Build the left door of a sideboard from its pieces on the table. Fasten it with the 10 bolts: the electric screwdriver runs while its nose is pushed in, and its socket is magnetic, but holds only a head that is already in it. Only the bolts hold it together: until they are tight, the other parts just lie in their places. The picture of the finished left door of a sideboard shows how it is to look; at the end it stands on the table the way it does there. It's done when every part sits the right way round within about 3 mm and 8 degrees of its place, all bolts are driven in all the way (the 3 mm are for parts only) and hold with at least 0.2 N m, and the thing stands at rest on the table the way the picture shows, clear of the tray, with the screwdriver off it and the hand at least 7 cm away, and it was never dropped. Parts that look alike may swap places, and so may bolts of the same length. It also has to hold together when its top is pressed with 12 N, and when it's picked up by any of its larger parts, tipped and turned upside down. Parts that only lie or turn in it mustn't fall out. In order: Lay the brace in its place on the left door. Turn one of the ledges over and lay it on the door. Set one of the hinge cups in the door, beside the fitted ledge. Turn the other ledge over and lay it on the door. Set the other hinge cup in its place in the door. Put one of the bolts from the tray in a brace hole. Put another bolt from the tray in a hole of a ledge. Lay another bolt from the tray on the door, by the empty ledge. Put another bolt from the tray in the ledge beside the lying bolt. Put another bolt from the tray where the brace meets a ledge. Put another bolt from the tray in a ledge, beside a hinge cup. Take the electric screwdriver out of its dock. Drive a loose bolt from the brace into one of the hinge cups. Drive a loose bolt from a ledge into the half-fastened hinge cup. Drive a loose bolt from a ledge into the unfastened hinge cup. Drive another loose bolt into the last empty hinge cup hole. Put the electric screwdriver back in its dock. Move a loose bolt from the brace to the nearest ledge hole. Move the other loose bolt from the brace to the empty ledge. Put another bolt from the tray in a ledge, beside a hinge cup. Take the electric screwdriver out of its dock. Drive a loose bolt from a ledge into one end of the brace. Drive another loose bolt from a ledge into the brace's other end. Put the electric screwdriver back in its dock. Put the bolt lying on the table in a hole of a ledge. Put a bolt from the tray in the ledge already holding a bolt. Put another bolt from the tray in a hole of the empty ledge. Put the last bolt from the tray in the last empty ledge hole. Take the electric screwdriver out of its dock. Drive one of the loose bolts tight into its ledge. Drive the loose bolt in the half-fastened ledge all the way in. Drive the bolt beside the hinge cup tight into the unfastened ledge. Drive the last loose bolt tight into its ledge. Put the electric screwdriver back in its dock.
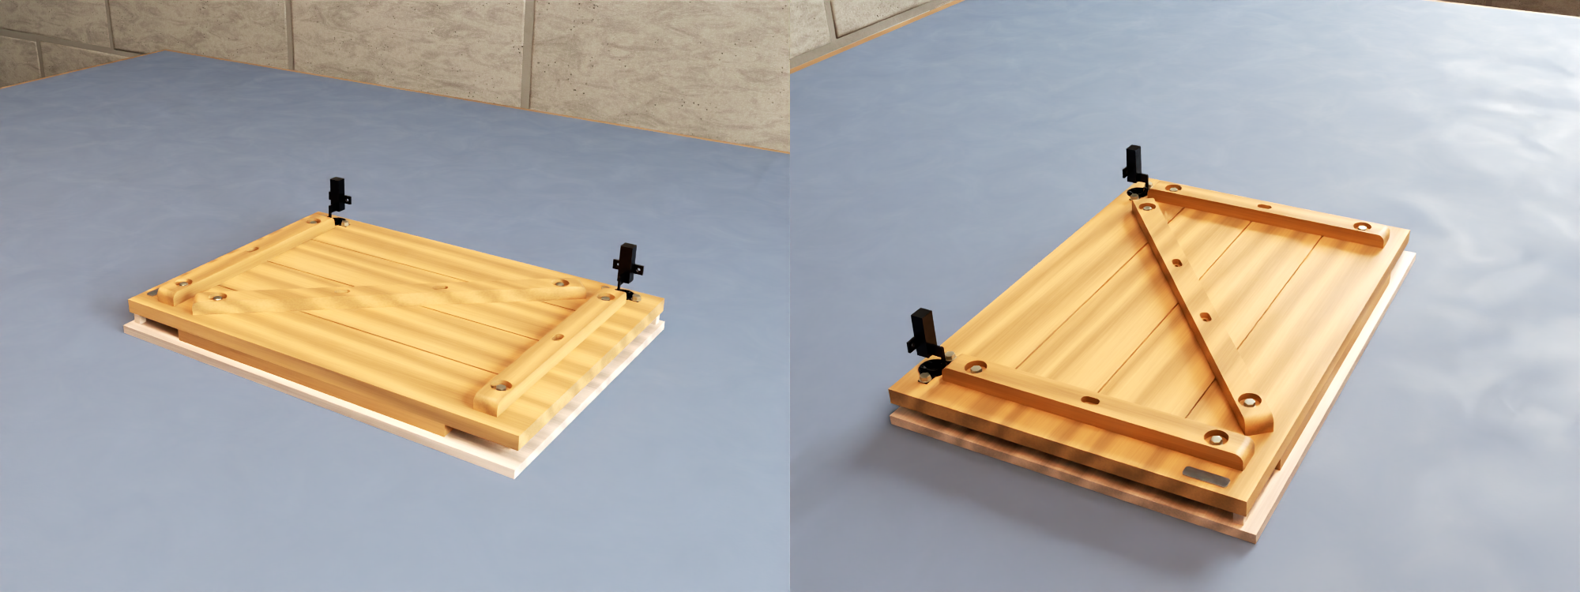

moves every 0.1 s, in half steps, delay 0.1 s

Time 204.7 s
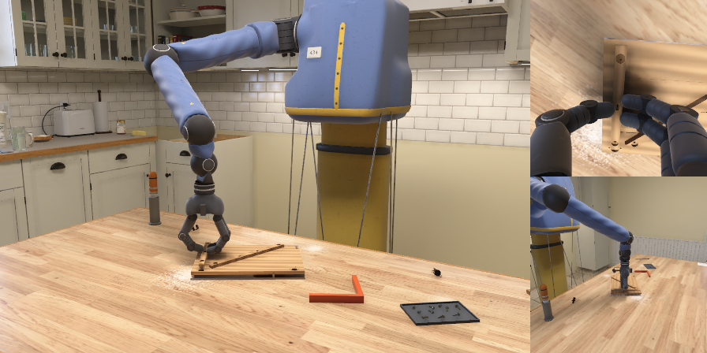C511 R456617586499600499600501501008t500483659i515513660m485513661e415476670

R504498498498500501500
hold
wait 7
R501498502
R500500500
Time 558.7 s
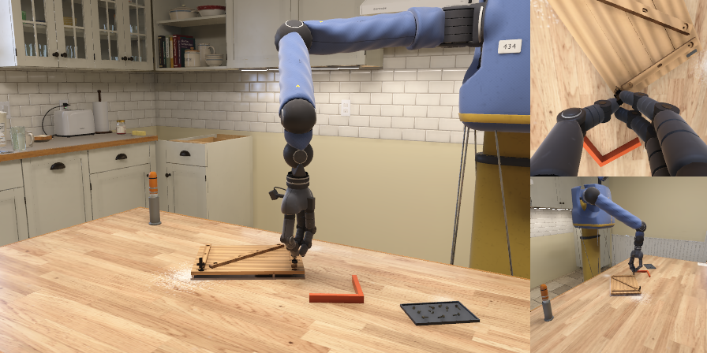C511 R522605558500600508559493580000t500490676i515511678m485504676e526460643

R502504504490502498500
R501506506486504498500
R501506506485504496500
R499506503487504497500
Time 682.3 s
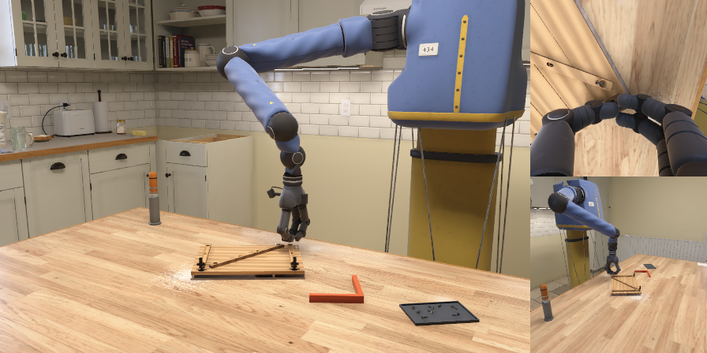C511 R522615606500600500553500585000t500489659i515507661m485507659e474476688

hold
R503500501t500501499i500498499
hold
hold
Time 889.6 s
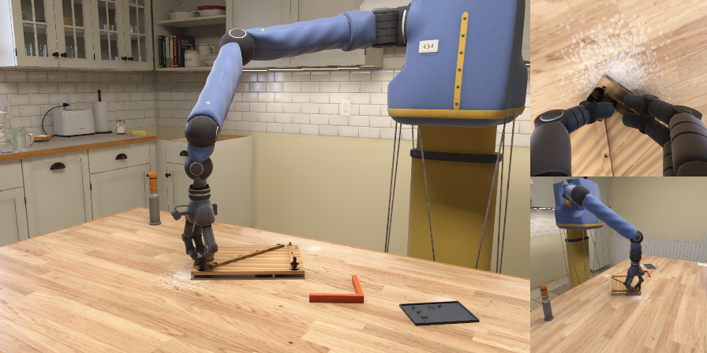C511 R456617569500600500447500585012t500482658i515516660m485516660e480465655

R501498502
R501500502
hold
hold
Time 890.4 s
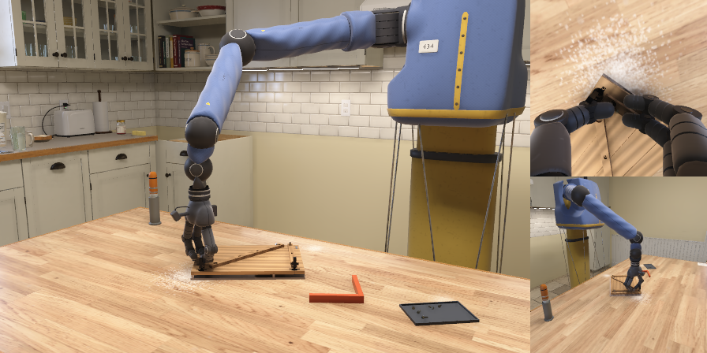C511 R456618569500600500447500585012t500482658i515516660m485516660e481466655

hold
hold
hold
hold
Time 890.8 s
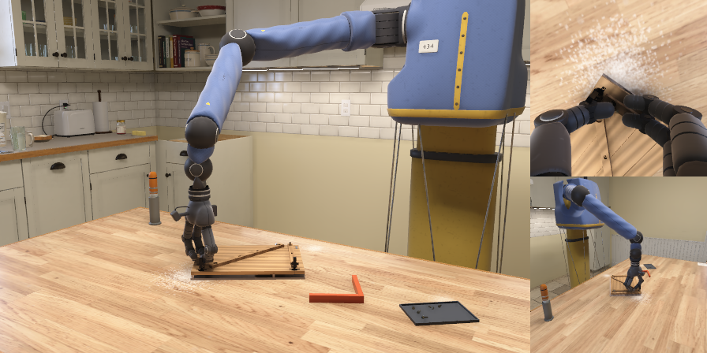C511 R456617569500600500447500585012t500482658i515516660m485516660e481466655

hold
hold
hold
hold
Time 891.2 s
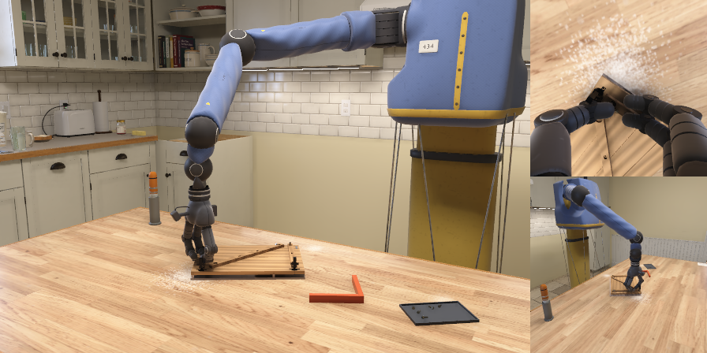C511 R456617569500600500447500585012t500482658i515516660m485516660e481466655

hold
hold
hold
hold
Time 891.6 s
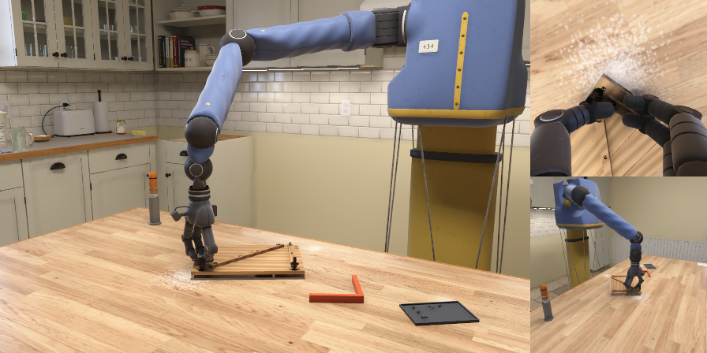C511 R456617569500600500447500585012t500482658i515516660m485516660e481466655

hold
hold
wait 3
R504496503
hold
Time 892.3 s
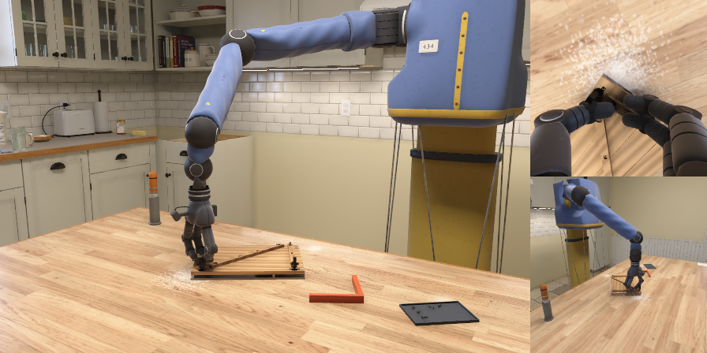C511 R456618569500600500447500585012t500482658i515516660m485516660e481466655

hold
hold
hold
hold
hold
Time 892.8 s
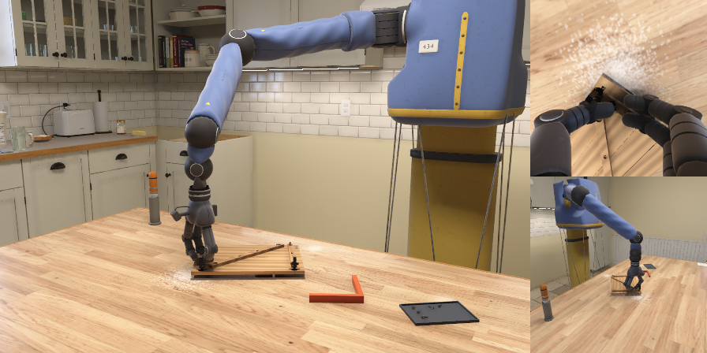C511 R456617570500600500447500585012t500482658i515516660m485516660e480466655

hold
hold
hold
hold
hold
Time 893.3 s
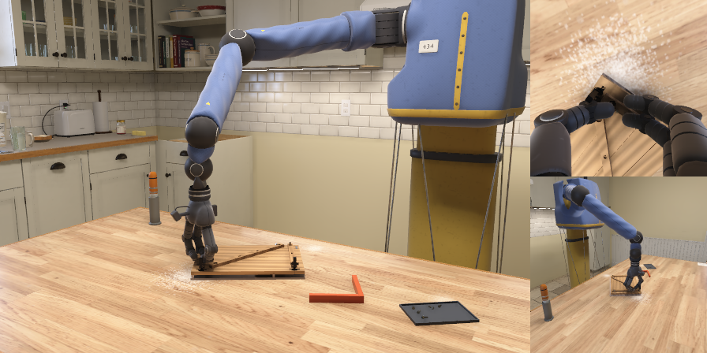C511 R456617570500600500447500585012t500482658i515516660m485516660e480466655

hold
hold
hold
hold
Rt500503500i500497500m500498500
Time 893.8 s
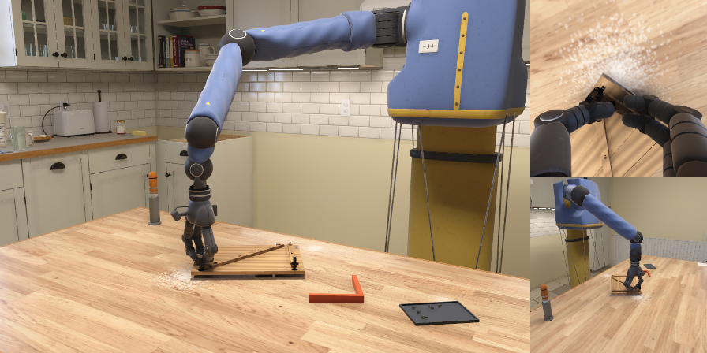C511 R456617570500600500447500585012t500482658i515516660m485516660e480466655

Rt500506500i500495500m500495500
Ri500495500
Rt500504500i500495500m500495500
Rt500503500i500495500m500495500
Rt500503500i500495500m500495500
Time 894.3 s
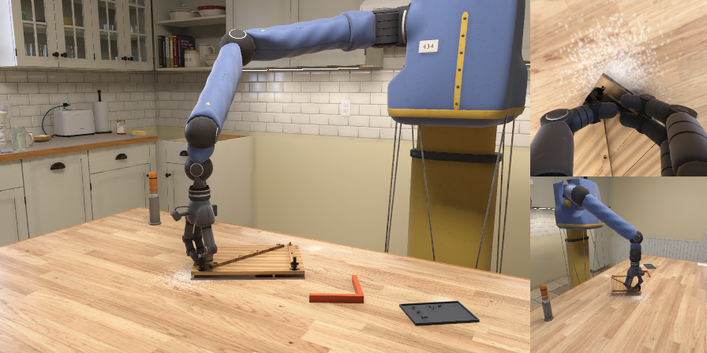C511 R456617570500600500447500585001t500488658i515511660m485512660e480466655

Rt500501500i500499500m500499500
Rt500501499i500498499m500498499
Rt500503498i500497498m500497498
hold
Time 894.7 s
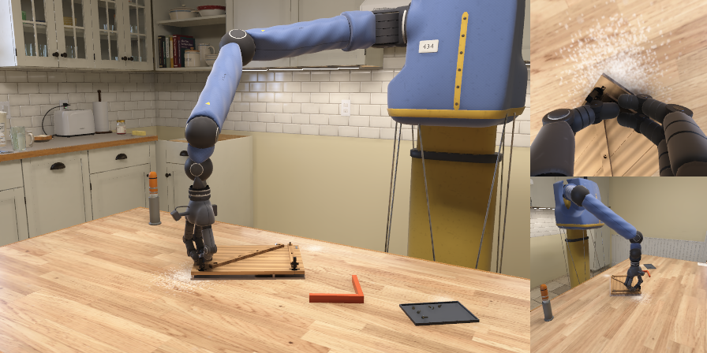C511 R456617570500600500447500585000t500490658i515508660m485509660e480466655

hold
hold
hold
hold
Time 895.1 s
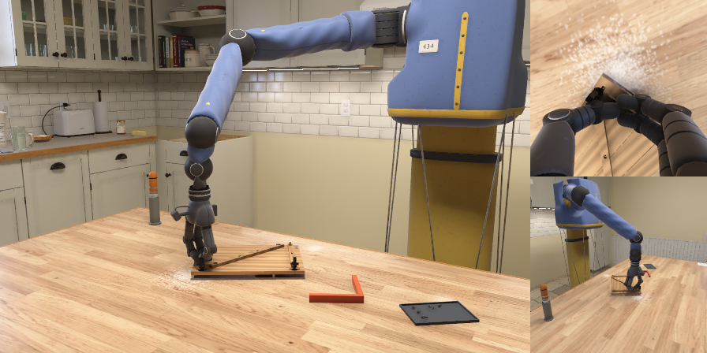C511 R456617570500600500447500585000t500491657i515506659m485509660e480466655

Rt500500501i500502500m500499499
Rt500498501i500503501m500502501
Rt500490502i500510501m500510501
Ri500510501
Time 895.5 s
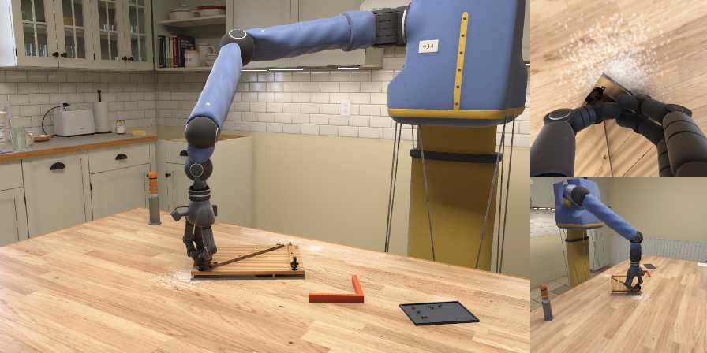C511 R456618570500600500447500585000t500492657i515506659m485507659e480466655

hold
hold
hold
hold
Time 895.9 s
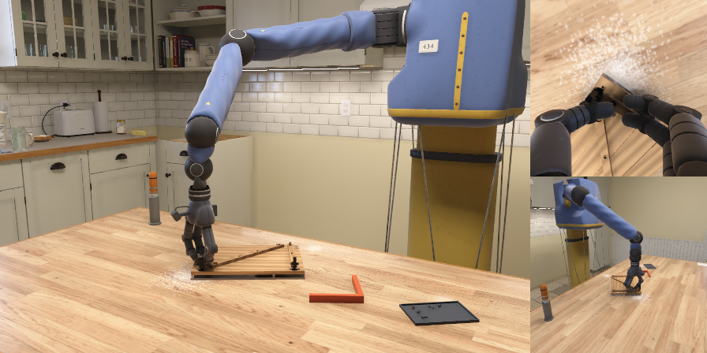C511 R456617570500600500447500585011t500482659i515516660m485516660e480466655

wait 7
R504492500
R504482500
R508474503
R520472510
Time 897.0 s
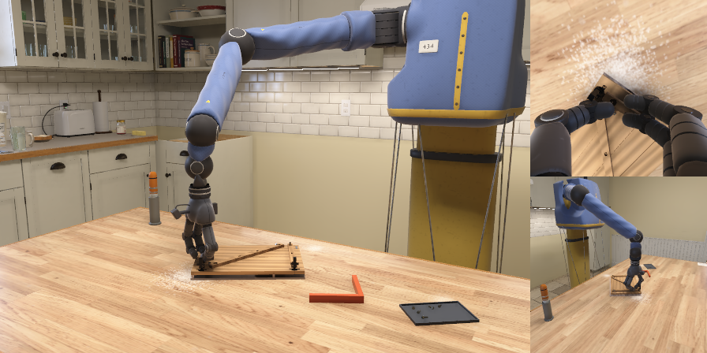C511 R456616569500600500447500585012t500482659i515517660m485517660e480465656

R532476516
R530482516
R522488514
R512492507
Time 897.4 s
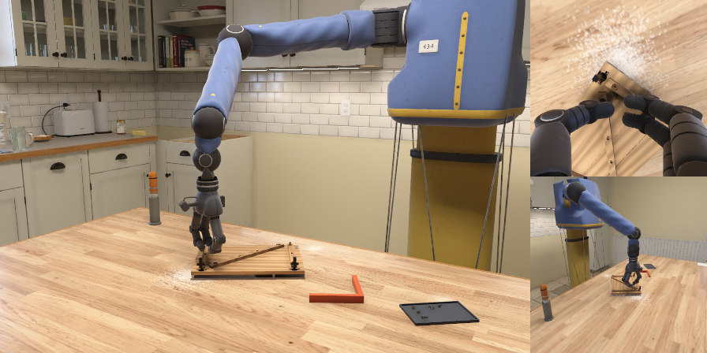C511 R462611573500600500447500585012t500482659i515517660m485517660e478461661

hold
hold
hold
hold
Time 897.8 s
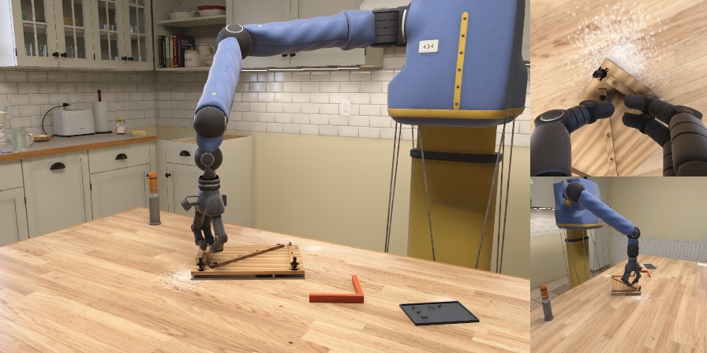C511 R462611573500600500447500585012t500482659i515517660m485517660e478461661

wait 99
R504494500
R513488494
R523482489500506500500
R532486484500520500500
R539494483500536500500
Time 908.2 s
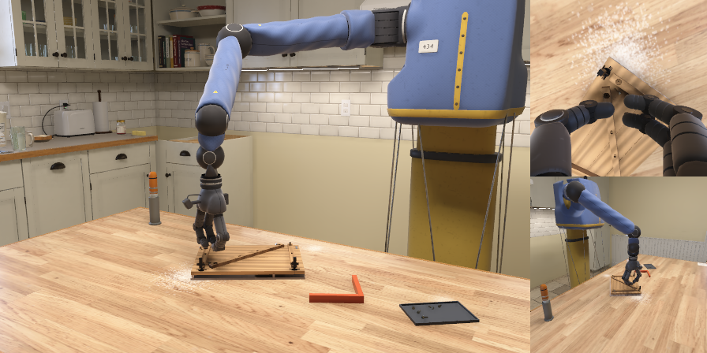C511 R465609572500600500448500586012t500482659i515517660m485517660e478460661

R543498479500550500500
R549496472500560500500e509522478
R559498471500564500500
R567500468500564500500
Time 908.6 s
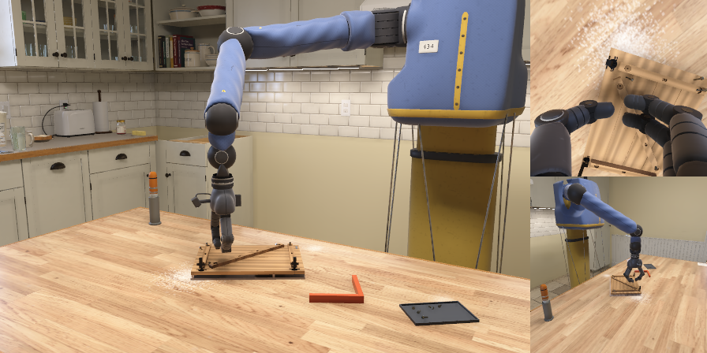C511 R472609567500600500476500597012t500482659i515517660m485517660e479464659

R572502465500566500500
R573504462500566500500
R575506461500566500500
R573506462500566500500
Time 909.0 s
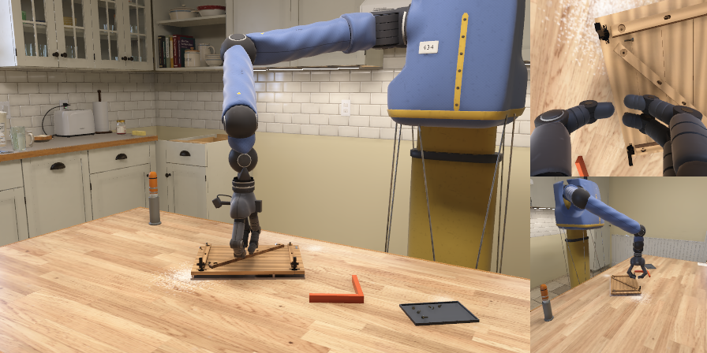C511 R486610560500600500526500597012t500482659i515517660m485517660e482470654

R572504460500566500500
R575504461500568500500e527534460
R575502461500566500500
R574504464500566500500
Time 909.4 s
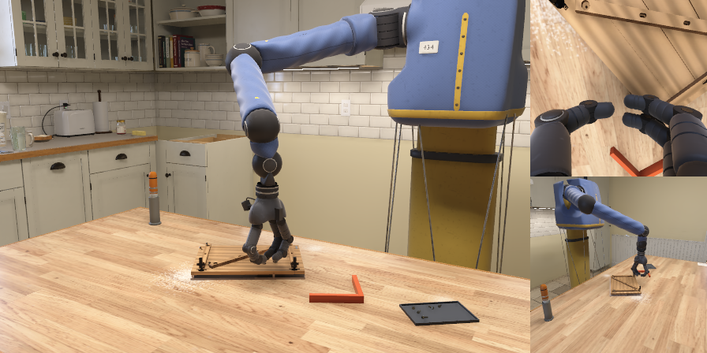C511 R504612550500600500574500567012t500482659i515517660m485517660e487478646

R573504467500566500500
R575504466500566500500
R569504464500566500500
R569504460500566500500e537532457
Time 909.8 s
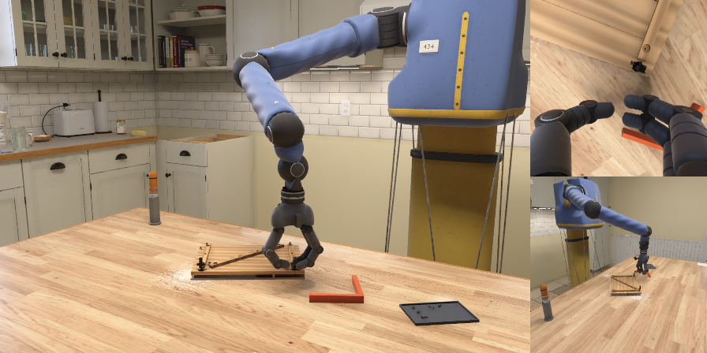C511 R519613542500600500598500522012t500482659i515517660m485517660e493486638

R568504458500566500500
R570504461500566500500
R573502462500566500500e537514453
R573500462498566501500e539502448
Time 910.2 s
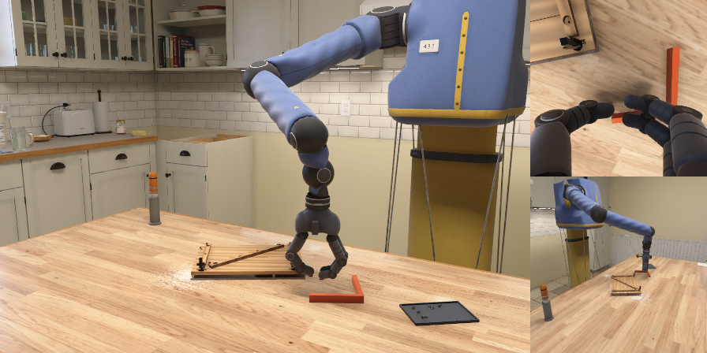C511 R534615533500600500596500471012t500482659i515517660m485517660e501493629

R572500461498566501500e543506448
R572502460500568500500e544502445
R571504463500566500500
R570502466500566500500e545506451
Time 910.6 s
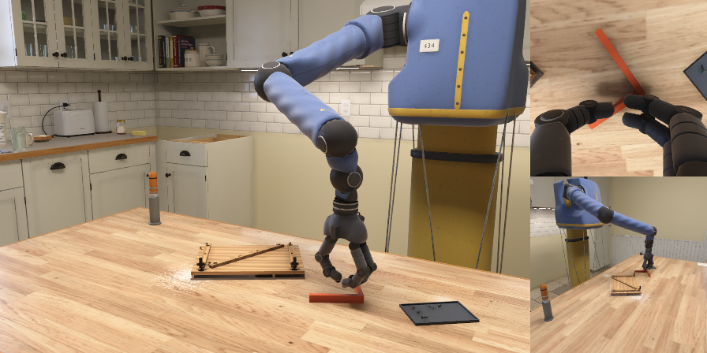C511 R550616525500600500569500428012t500482659i515517660m485517660e510493618

R573502467500566500500e549502450
R577500462498566501500e553506450
R576504465500566500500e556506450
R571504463500564500500
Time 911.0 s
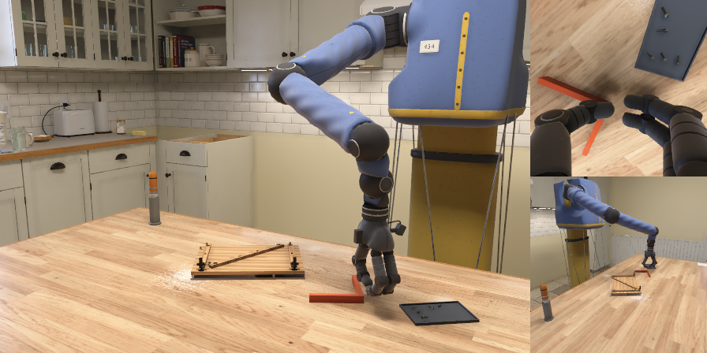C511 R566617517500600500525500403012t500482659i515517660m485517660e521495607

R563504465500558500500
R553504472498550501500e548516470
R541500480498538501500e535496472
R530498488498524501500e524486475
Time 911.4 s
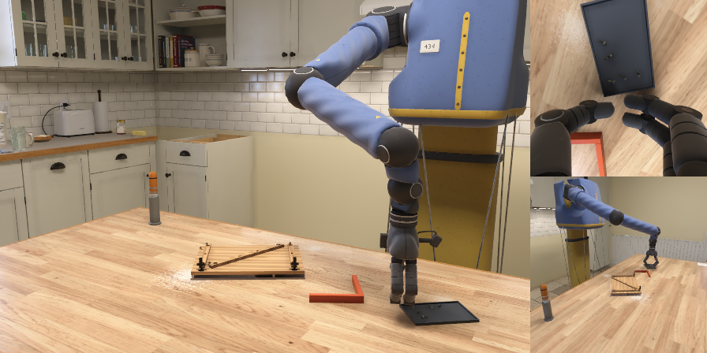C511 R579619509500600501480501402012t500482659i515517660m485517660e532498599

R515500495500512500500
R506496499
hold
hold
